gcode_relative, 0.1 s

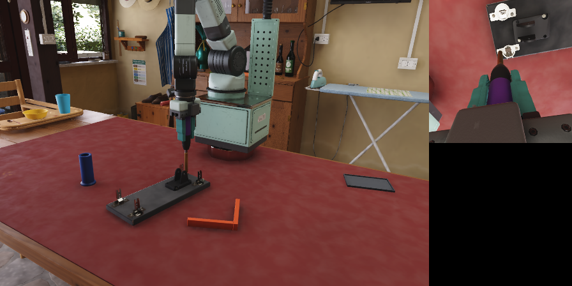R 312 -10 917, 0 0 -100, 99 -16 0, 30. Camera 1125 572 1240, -82 -47 -33, -51 86 2

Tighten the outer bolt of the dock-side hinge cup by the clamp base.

G91 G1 X0.0 Y0.0 Z0.0 A0.0 B0.0 C0.0 S0.4
